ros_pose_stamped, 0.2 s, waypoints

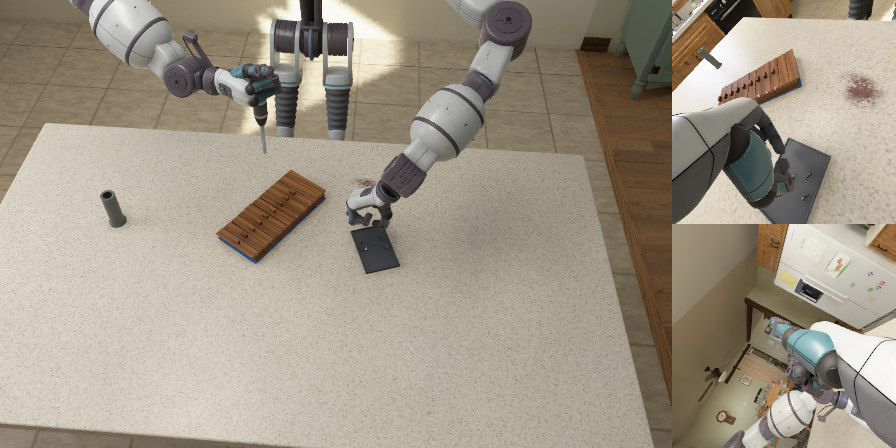R 601 27 514, -35 93 13, 93 36 0, 0, tips 86 116 98, 32 47 83, 7 43 73. L 652 230 62, 9 16 -98, 28 94 18, 1, tips 24 -43 133, 27 -74 135, 9 -54 93. Base. Camera 1721 210 1376, -63 -4 -77, -8 100 1
right_pose: {position: {x: 0.6006, y: 0.0271, z: 0.5142}, orientation: {x: -0.374, y: -0.543, z: -0.427, w: 0.619}}
right_gripper: {position: 0.0000}
right_thumb: {thumb_x: 0.0864, thumb_y: 0.1163, thumb_z: 0.0983}
right_index: {index_x: 0.0318, index_y: 0.0465, index_z: 0.0833}
right_middle: {middle_x: 0.0068, middle_y: 0.0435, middle_z: 0.0728}
left_pose: {position: {x: 0.6520, y: 0.2303, z: 0.0622}, orientation: {x: 0.145, y: 0.985, z: 0.086, w: 0.033}}
left_gripper: {position: 0.0008}
left_thumb: {thumb_x: 0.0240, thumb_y: -0.0427, thumb_z: 0.1329}
left_index: {index_x: 0.0267, index_y: -0.0737, index_z: 0.1351}
left_middle: {middle_x: 0.0090, middle_y: -0.0541, middle_z: 0.0927}
base: {forward: 0.0000, left: 0.0000, turn_left: 0.000}

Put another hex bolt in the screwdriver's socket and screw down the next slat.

right_pose: {position: {x: 0.6002, y: 0.0274, z: 0.5146}, orientation: {x: -0.375, y: -0.546, z: -0.426, w: 0.616}}
right_thumb: {thumb_x: 0.0834, thumb_y: 0.1182, thumb_z: 0.0983}
right_index: {index_x: 0.0314, index_y: 0.0481, index_z: 0.0796}
right_middle: {middle_x: 0.0069, middle_y: 0.0465, middle_z: 0.0689}
left_pose: {position: {x: 0.6586, y: 0.2347, z: 0.0621}, orientation: {x: 0.066, y: 0.995, z: 0.067, w: 0.029}}
left_gripper: {position: 0.0009}
left_thumb: {thumb_x: 0.0238, thumb_y: -0.0431, thumb_z: 0.1335}
left_index: {index_x: 0.0267, index_y: -0.0731, index_z: 0.1356}
left_middle: {middle_x: 0.0089, middle_y: -0.0535, middle_z: 0.0920}
base: {forward: 0.0001, left: -0.0001, turn_left: 0.000}
